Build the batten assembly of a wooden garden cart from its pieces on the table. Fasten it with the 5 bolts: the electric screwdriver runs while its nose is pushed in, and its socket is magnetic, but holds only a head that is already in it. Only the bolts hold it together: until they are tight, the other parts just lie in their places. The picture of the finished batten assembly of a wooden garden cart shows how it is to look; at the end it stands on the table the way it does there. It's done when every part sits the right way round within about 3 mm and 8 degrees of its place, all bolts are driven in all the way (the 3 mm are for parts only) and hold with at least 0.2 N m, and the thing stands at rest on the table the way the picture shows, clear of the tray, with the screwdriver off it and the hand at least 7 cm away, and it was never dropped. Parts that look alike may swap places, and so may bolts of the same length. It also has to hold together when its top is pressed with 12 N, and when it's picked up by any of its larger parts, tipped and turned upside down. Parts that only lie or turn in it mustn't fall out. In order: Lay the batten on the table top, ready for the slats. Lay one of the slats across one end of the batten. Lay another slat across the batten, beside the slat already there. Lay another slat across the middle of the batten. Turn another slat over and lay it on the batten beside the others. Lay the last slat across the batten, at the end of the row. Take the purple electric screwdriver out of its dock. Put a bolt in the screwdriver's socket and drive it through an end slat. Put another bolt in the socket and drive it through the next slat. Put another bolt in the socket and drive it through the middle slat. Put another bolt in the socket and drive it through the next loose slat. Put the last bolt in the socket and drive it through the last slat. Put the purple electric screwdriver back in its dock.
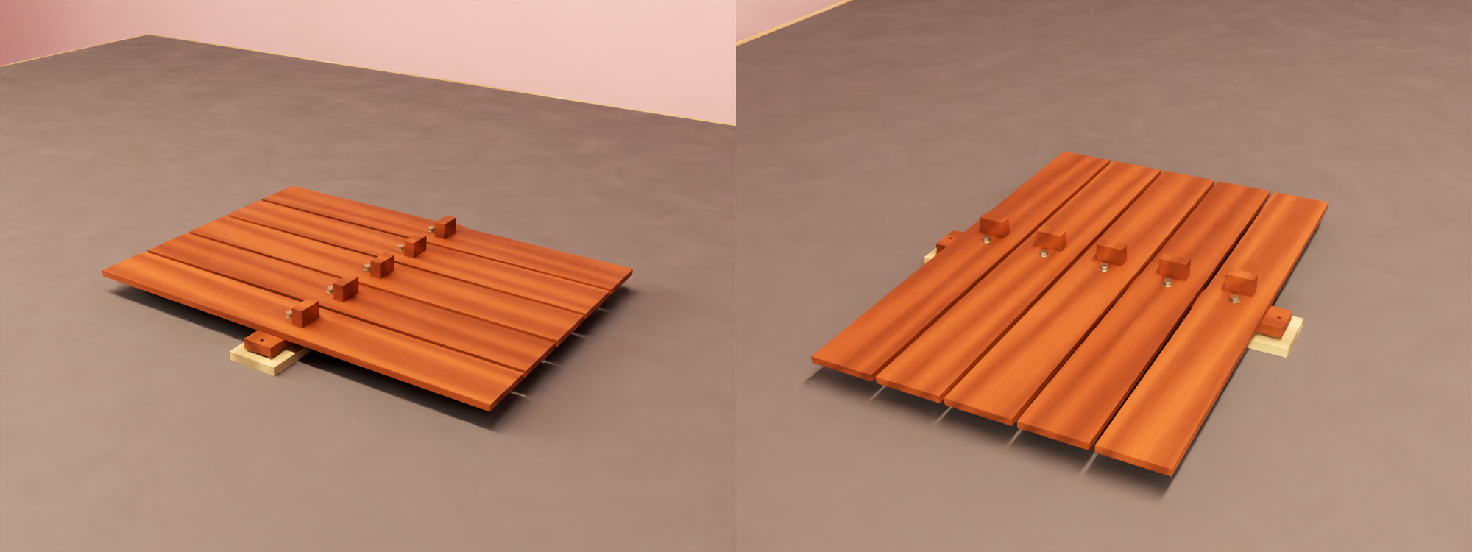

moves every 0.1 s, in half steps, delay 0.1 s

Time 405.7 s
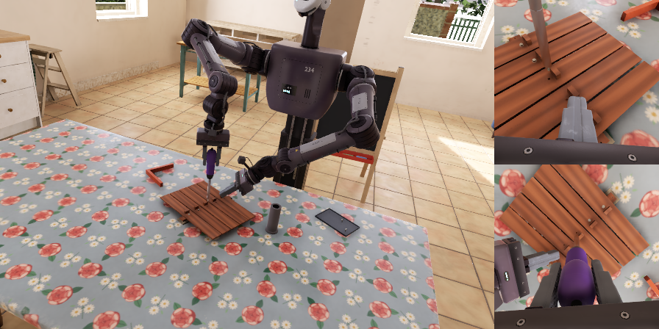C527 R483643522499600500401500488035e457543586 L494682533424565495493500600000e608594519

R503512499 L502504501
R505520498 L504510502
R504520500 L504514502
R502514501 L504514502
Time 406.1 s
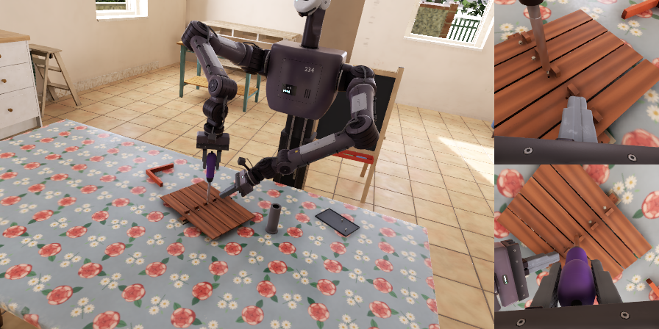C527 R483648522500600501401500488035e457545584 L494684533424565495493500600000e607595520

R502506501 L502512501
R502502501 L502508501
R504502502 L502504501
Re497514496
